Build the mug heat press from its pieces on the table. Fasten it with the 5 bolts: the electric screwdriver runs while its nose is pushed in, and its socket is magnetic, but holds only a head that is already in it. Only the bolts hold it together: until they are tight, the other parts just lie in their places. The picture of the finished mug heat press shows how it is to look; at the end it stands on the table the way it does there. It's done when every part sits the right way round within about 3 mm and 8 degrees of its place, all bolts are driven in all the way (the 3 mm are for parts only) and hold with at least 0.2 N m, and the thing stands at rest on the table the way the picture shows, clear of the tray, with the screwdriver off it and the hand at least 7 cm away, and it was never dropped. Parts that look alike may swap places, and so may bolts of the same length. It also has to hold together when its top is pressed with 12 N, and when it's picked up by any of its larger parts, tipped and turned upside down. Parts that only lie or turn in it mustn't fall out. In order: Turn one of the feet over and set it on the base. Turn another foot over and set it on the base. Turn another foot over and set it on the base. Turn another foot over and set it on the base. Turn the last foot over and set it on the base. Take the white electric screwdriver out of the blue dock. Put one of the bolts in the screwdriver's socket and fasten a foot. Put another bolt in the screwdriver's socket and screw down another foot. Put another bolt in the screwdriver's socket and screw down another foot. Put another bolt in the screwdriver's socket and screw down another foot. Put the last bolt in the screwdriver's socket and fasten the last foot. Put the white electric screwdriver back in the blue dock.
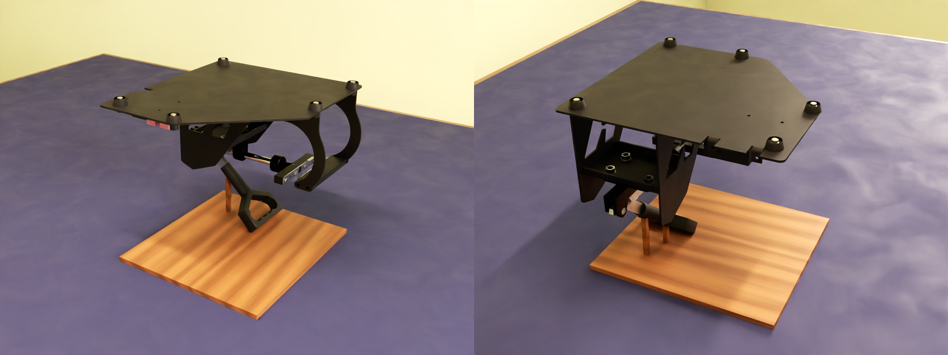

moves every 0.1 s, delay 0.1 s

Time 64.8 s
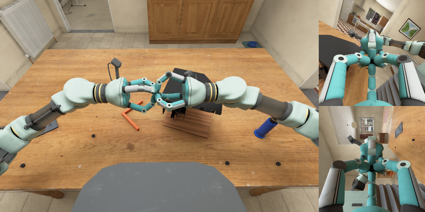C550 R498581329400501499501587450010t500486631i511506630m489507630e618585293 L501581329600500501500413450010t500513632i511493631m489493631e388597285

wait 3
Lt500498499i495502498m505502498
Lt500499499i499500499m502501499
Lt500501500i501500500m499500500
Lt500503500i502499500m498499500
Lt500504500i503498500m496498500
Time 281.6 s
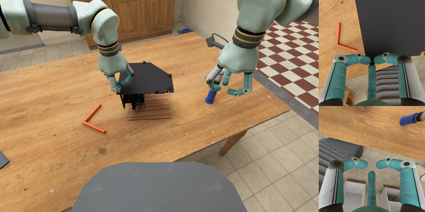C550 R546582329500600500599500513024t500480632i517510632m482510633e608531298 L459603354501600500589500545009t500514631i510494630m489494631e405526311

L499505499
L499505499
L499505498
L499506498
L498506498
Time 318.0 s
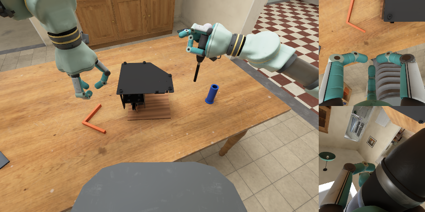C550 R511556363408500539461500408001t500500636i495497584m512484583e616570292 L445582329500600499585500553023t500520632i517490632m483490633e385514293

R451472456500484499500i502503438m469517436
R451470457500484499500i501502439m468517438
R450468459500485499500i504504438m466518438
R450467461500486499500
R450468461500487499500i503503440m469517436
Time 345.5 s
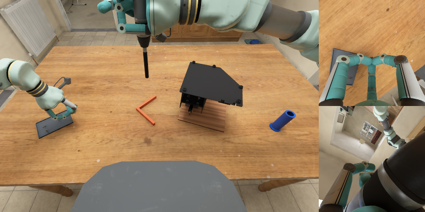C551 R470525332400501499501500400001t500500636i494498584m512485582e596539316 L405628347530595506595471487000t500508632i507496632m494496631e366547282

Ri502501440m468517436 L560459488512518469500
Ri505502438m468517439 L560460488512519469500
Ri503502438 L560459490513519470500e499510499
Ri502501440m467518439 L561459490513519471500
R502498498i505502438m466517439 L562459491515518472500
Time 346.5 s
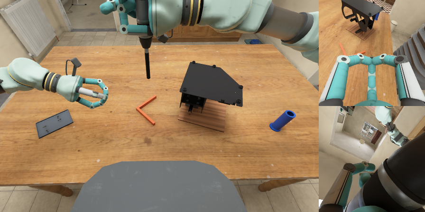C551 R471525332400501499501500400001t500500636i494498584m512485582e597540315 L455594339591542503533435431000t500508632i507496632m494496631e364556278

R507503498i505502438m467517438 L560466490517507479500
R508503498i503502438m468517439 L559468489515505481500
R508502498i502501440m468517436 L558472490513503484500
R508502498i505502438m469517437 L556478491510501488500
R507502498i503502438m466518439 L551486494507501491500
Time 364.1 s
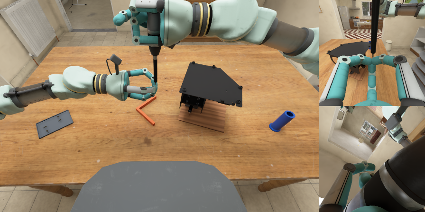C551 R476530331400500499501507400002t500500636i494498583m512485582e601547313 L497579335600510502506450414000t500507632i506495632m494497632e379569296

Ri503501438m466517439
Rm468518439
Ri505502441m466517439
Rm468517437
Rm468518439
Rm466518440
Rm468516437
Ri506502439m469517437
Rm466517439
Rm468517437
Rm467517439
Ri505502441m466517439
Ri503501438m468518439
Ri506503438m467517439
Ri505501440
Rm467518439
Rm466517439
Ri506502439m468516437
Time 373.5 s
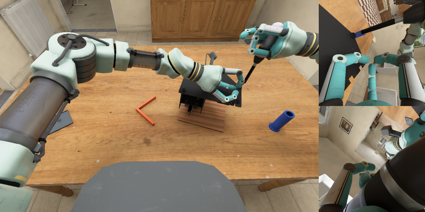C551 R558551360405501533468509406002t500500636i493498583m512485582e633566275 L565590343593534485535407509013t500514632i513493632m487493633e448548326

R498500499m466517440
R497501500m468516437
R496502500m467518439
R497502500m467517439
R497503500m466518439
R498503499m468518439
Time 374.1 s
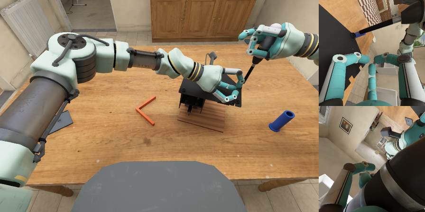C551 R557552361406501533467509406002t500500636i493498583m512485582e633567275 L565590343593534485535407509013t500514632i513493632m487493633e448548326

Rm468517440
R498501498m466517439
R499500498m467518439
R499501498m466517440
Rm468516437
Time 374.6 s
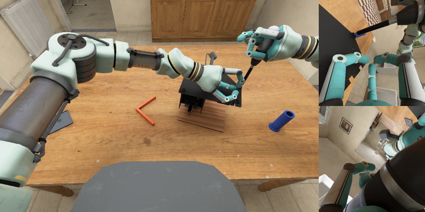C551 R557554361405501533468509406002t500500636i493498583m512485582e633567275 L565590343593534485535407509013t500514632i513493632m487493633e448548326

R499500498m468517440
R499500498m468517439
Rm467518439
R498500499m466517440
Rm466517439
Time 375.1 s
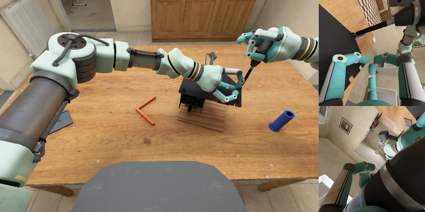C551 R557555361405501533468509406002t500500636i493498583m512485582e633568275 L565590343593534485535407509013t500514632i513493632m487493633e448548326

R498500499m467517440
R499501499m468517439
Rm469517437
R499498499m466517439
Rm467517438
Rm467517440
Rm468516437
R499498498m469517437
Rm466518440
Rm468518439
Rm468517440
Rm467518439
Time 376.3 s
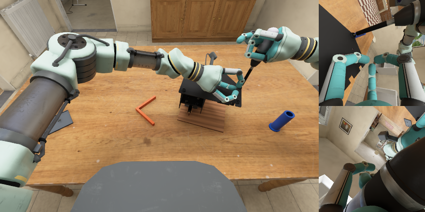C551 R557555361405501533468509406002t500500636i493498583m512485582e633568275 L565590343593534485535407509013t500514632i513493632m487493633e448548326

Rm468517440
Rm466518439
Rm467517439
Rm466517439
Rm467518439
Rm466517439
Rm469517438
Rm467517439
Rm468516437
Rm468517440
Rm466517439
Rm468518440
Rm466517440
Rm468516437
Rm468517440
Rm468517439
Rm467518439
Rm466517440
Rm467517439
hold
Rm468517439
R498497498m469517437
R498496499m466517439
R498495499
Rm467517440
R498497498m468516437
R498499498m469517437
Rm466518440
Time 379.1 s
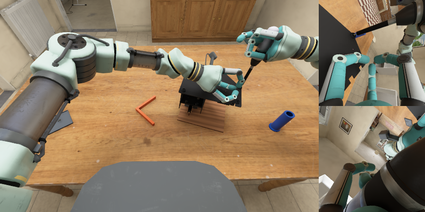C551 R557554361405501533468509406002t500500636i493498583m512485582e632568275 L565590343593534485535407509013t500514632i513493632m487493633e448548326

Rm468518439
R499499498m467517440
R499500498m467518439
R499501499m468517440
Rm466518440
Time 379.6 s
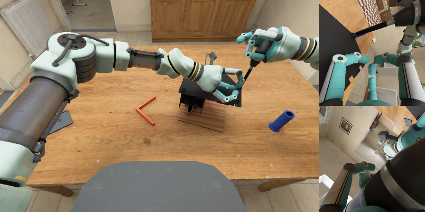C551 R557555361405501533468509406002t500500636i493498583m512485582e632568275 L565590343593534485535407509013t500514632i513493632m487493633e448548326

R499500499m467517439
R498500499m466517439
R499500498m467518439
R499500498m466517439
Rm469517438
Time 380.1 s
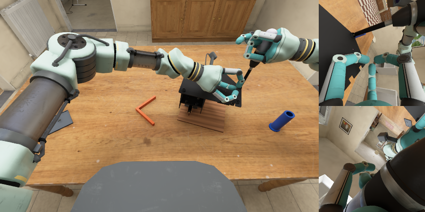C551 R557556361405501533468509406002t500500636i493498583m512485582e632568275 L565590343593534485535407509013t500514632i513493632m487493633e448548326

R499500498m467517439
Rm468516437
R498500498m467517440
R498500498m466517439
Rm468518440
Rm466517440
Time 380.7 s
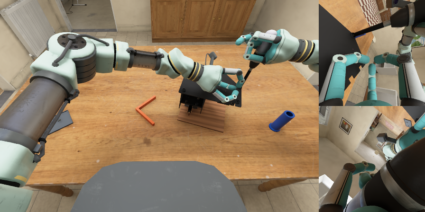C551 R557557361405501533468509406002t500500636i493498583m512485582e632569275 L565590343593534485535407509013t500514632i513493632m487493633e448548326

R498500498m468516437
R499501499m468517440
R499498499500500499500m468517439
Rm467518439
Rm466517440
Rm466517439
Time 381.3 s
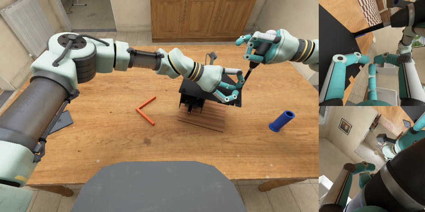C551 R557557361405502533468509406002t500500636i493498583m512485582e633568275 L565590343593534485535407509013t500514632i513493632m487493633e448548326

Rm467517440
R498498498500500500500m468517439
Rm469517437
Rm466517439
hold
Rm467517440
Rm468516437
Rm469517437
Rm466518440
Rm468518439
Rm467517440
Rm467518439
Rm468517440
Rm466518440
Rm467517439
Rm466517439
Rm467518439
Rm466517439
Rm469517438
Rm467517439
Rm468516437
Rm467517440
Rm466517439
Rm468518440
Rm466517440
Rm468516437
R499497498m468517440
R499496498
R499495499m467518439
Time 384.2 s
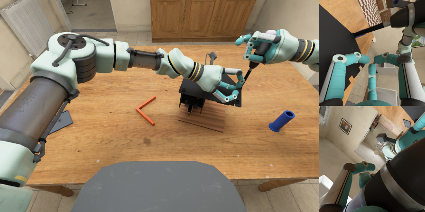C551 R557557361405502533468509406002t500500636i493498583m512485581e632568275 L565590343593534485535407509013t500514632i513493632m487493633e448548326

R499496500500501500500m466517440
R499498500m466517439
Rm467517440
R498500499m468517439
Rm469517437
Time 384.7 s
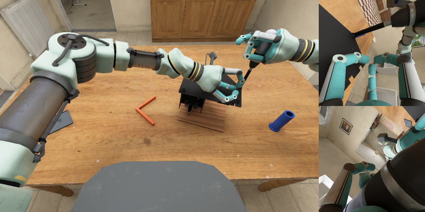C551 R557556361406501533467509406002t500500636i493498583m512485581e632568275 L565590343593534485535407509013t500514632i513493632m487493633e448548326

R498500499m466517439
hold
R499500499m467517440
R499501499m468516437
R499498499m469517437
Rm466518440
Rm468518439
Rm467517440
Rm467518439
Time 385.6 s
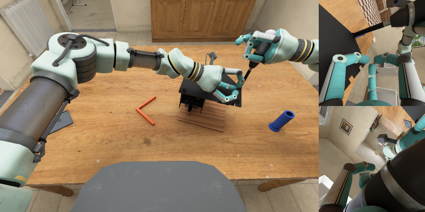C551 R557557361406502533467509406002t500500636i493498583m512485581e632568275 L565590344593534485535407509013t500514632i513493632m487493633e448548326

Rm468517440
Rm466518440
Rm467517439
Rm466517439
Rm467518439
Rm466517439
Rm469517438
Rm467517439
Rm468516437
Rm467517440
Rm466517439
Rm468518440
Rm466517440
Rm468516437
Rm468517440
hold
Rm467518439
Rm466517440
Rm466517439
Rm467517440
Rm468517439
Rm469517437
Rm466517439
hold
R499497498m467517440
R499496498m468516437
R500495498m469517437
Rm466518440
R500497499m468518439
R500499499m467517440
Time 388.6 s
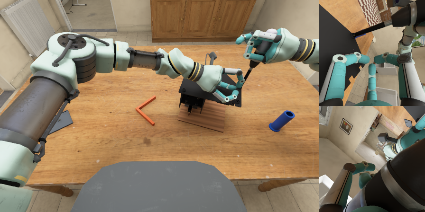C551 R557556361406501533467509406002t500500636i493498583m512485581e632568275 L565590343593534485535407509013t500514632i513493632m487493633e448548326

R500500499m467518439
R499501499m468517440
Rm466518440
R498500498m467517439
R499500498m466517439
R499501498m467518439
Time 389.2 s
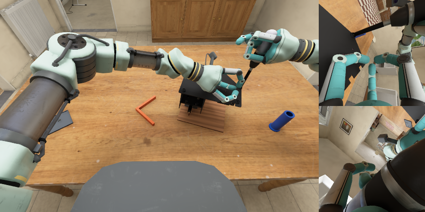C551 R557557361406501533467509406002t500500636i493498583m512485581e632568275 L565590343593534485535407509013t500514632i513493632m487493633e448548326

R499498499m466517439
Rm469517438
Rm467517439
Rm468516437
Rm467517440
Rm466517439
Rm468518440
Rm466517440
Rm468516437
Rm467517440
Rm468517439
Rm467518439
Rm466517440
Rm466517439
Rm467517440
Rm468517439
Rm468517437
Rm466517439
hold
Rm467517440
Rm468516437
Rm469517437
Rm466518440
Rm468518439
Rm467517440
Rm467518439
Rm468517440
Rm466518440
R499497498m467517439
R499496498m466517439
R498496498m467518439
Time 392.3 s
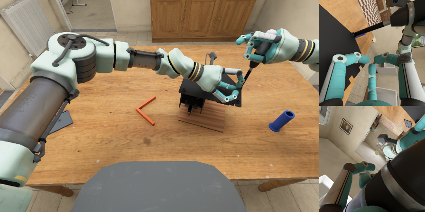C551 R558557361406501533467509406002t500500636i493498583m512485581e632568275 L565590343593534485535407509013t500514632i513493632m487493633e448548326

R498496499m466517439
Rm469517438
R498498499m467517439
R498499499m468516437
Rm467517440
R499500499m466517439
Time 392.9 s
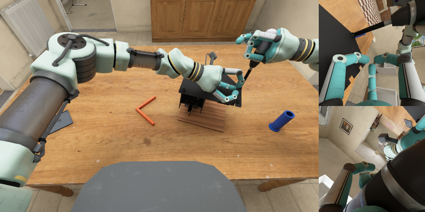C551 R557556362406501533467509406002t500500636i493498583m512485581e632568275 L565590343593534485535407509013t500514632i513493632m487493633e448548326

Rm468518440
R499500498m466517440
Rm468516437
R498500498m467517440
Rm468517440
R498501499m467518439
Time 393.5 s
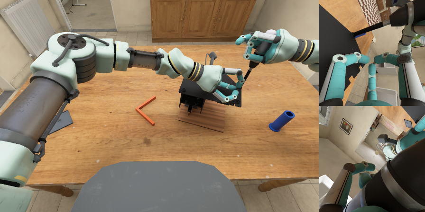C551 R557557362406501533467509406002t500500636i493498583m512485581e632569275 L565590343593534485535407509013t500514632i513493632m487493633e448548326

R499498499m466517440
Rm466517439
Rm467517440
Rm468517439
Rm468517437
Rm466517439
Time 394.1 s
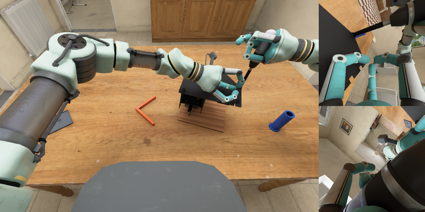C551 R557557362406501533467509406002t500500636i493498583m512485581e632569275 L565590343593534485535407509013t500514632i513493632m487493633e448548326

hold
Rm467517440
Rm468516437
Rm469517437
Rm466518440
Rm468518439
Rm467517440
Rm467518439
Rm468517440
Rm466518440
Rm467517439
Rm466517439
Rm467518439
Rm466517439
Rm469517438
Rm467517439
Rm468516437
Rm467517440
Rm466517439
Rm467518440
Rm466517440
Rm468516437
R498499498m467517440
R498500499m468517440
R497501499m467518440
R497502499m466517440
R496503500m466517439
R497504500m467517440
R497504500m468517440
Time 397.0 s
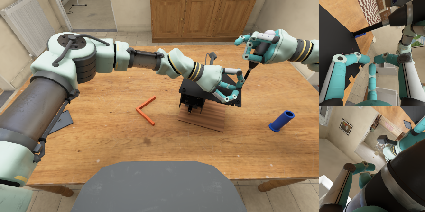C551 R557557362406502533467509406002t500500636i493498583m512485581e632569276 L565590343593534485535407509013t500514632i513493632m487493633e448548326

R497504499m468517438
R497504499m466517439
R497504499
Rm467517440
R498503500m468516437
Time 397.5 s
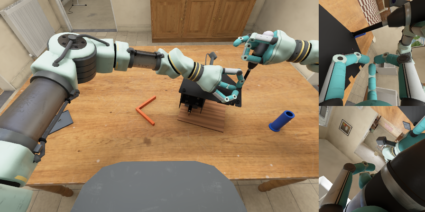C551 R556558362406503533467509406002t500500636i493498583m512485581e632569276 L565590344593534485535407509013t500514632i513493632m487493633e448549326

R498503500m469517437
Rm466518440
R499503499m468518439
Rm467517440
Rm467518439
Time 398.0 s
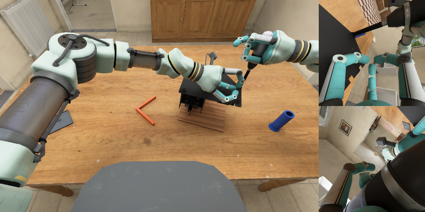C551 R556558362406504533467510406002t500500636i493498583m512485581e632569276 L565590344593534485535407509013t500514632i513493632m487493633e448549326

R499503499m468517440
Ri507503439m466518440
R498504499i505502440m467517440
Ri505502441m466517439
Rm467518439
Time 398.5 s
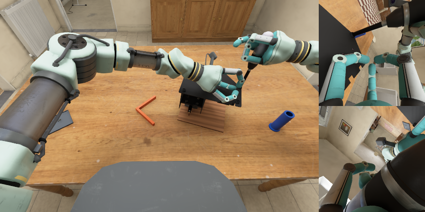C551 R557559362406503533467510406002t500500636i493498583m512485581e632569276 L565590344593534485535407509013t500514632i513493632m487493633e448549326

R499503498m467517440
Rm466517439
hold
R499504499m467517440
Rm468517437
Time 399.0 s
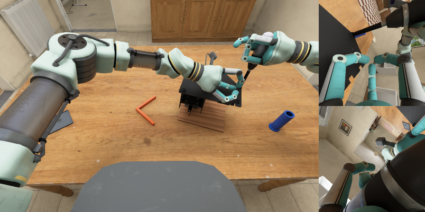C551 R557559362406503533467510406002t500500636i493498583m512485581e632569276 L565590344593534485535407509013t500514632i513493632m487493633e448549326

R499503500m468518439
Rm466517439
R498503500i505502441m468518440
R498504499m466518440
Rm468517437
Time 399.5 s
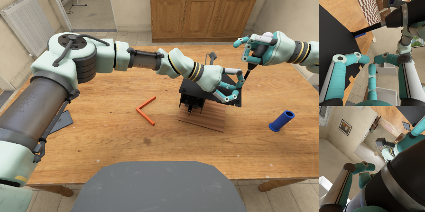C551 R557559362406503533467510406002t500500636i493498583m512485581e632569276 L565590344593534485535407509013t500514632i513493632m487493633e448549326

R499504499m467518439
Rm467517440
Rm467518439
Rm468517440
Rm466517439
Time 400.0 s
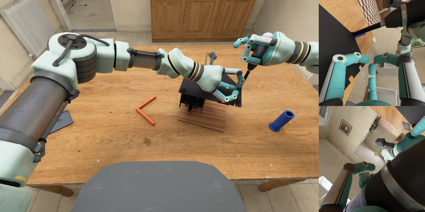C551 R557559362406503533467510406002t500500636i493498583m512485581e632569276 L565590344593534485535407509013t500514632i513493632m487493633e448549326

Rm467518440
Rm466518440
Rm467517439
Rm467517440
Rm466517439
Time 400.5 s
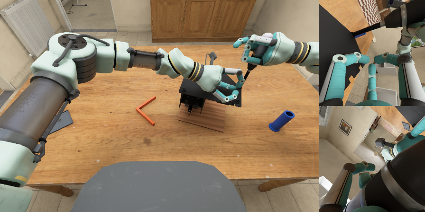C551 R557559362406503533467510406002t500500636i493498583m512485581e632569276 L565590344593534485535407509013t500514632i513493632m487493633e448549326

Ri506502440m467518439
Ri509504434m466517439
Ri515508430m469517438
Ri509503435m467517440
Ri505501438m466517439
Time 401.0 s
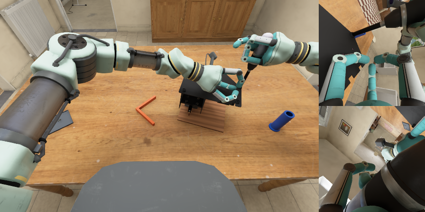C551 R557559362406503533467510406002t500500636i493498583m512485581e632569276 L565590344593534485535407509013t500514632i513493632m487493633e448549326

Ri504500439m467517439
Ri504500440m467517440
Ri506502440m468517437
Ri505500438m468518439
Rm466517439
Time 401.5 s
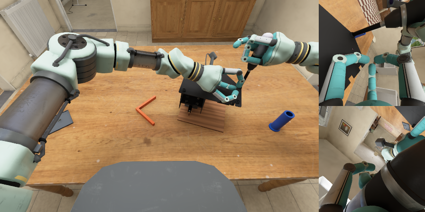C551 R557559362406503533467510406002t500500636i493498583m512485581e632569276 L565590344593534485535407509013t500514632i513493632m487493633e448549326

Ri504501438m468518440
Ri504501440m466518440
Ri507503439m468517437
Ri506502439m468518439
Ri505501439m468517440
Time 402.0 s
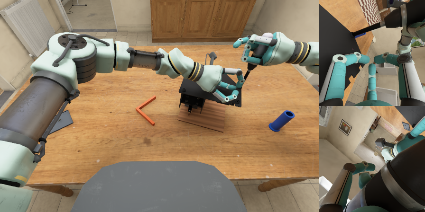C551 R557559362406503533467510406002t500500636i493498583m512485581e632569276 L565590344593534485535407509013t500514632i513493632m487493633e448549326

Rm468518439
Ri505500439m468517440
Rm466517439
Rm467518439
Rm466518440
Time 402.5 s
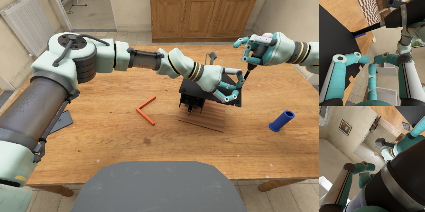C551 R557559362406503533467510406002t500500636i492498583m512485581e632569276 L565590344593534485535407509013t500514632i513493632m487493633e448549326

Ri506502440m467517439
Ri507503439m467517440
Ri506502440m466517439
Ri505502441m467518439
Rm466517439
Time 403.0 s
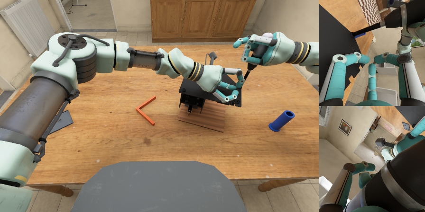C551 R557559362406503533467510406002t500500636i493498583m512485581e632569276 L565590344593534485535407509013t500514632i513493632m487493633e448549326

Ri507503439m469517438
Rm467517440
Ri506502439m466517439
Rm468517437
Rm467517439
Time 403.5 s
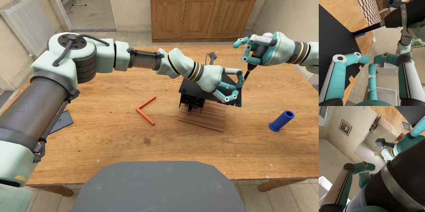C551 R557559362406503533467510406002t500500636i493498583m512485581e632569276 L565590344593534485535407509013t500514632i513493632m487493633e448549326

Rm468516437
Rm468517440
Rm466517439
Rm468517437
Rm468518440
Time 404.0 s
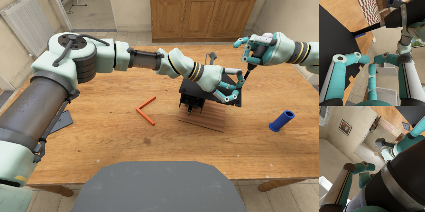C551 R557559362406503533467510406002t500500636i493498583m512485581e632569276 L565590344593534485535407509013t500514632i513493632m487493633e448549326

Ri511506434m466517439
Ri516509430m468518440
Ri509504435m466518440
Ri510505435m468517437
Ri515509431m468518439
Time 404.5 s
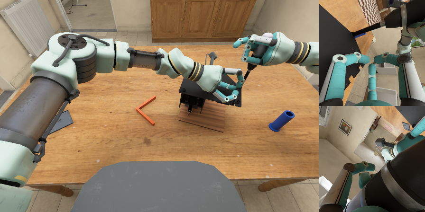C551 R557559362406503533467510406002t500500636i493498583m512485581e632569276 L565590344593534485535407509013t500514632i513493632m487493633e448549326

Ri517511430m468517440
Ri514509433m468517437
Ri509505436m468517440
Ri514509432
Ri518511430m468518439
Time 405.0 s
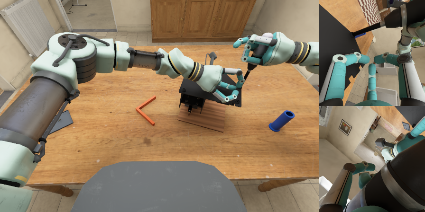C551 R557559362406503533467510406002t500500636i493498583m512485581e632569276 L565590344593534485535407509013t500514632i513493632m487493633e448549326

Ri518512431m467517440
Ri518513432m466518440
Ri519514433m467518440
Ri519514434m466518440
Ri520515435m467517439
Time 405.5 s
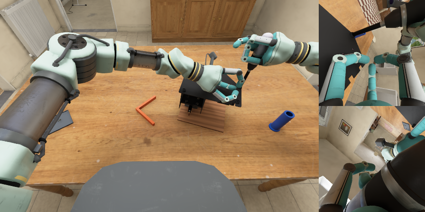C551 R557559362406503533467510406002t500500636i493498583m512485581e632569276 L565590344593534485535407509013t500514632i513493632m487493633e448549326

Ri520516436m467517440
Ri520517437m466517439
Ri521517437m467518439
R498503499499500502500i520518438m467517440
Ri519516439m466518439
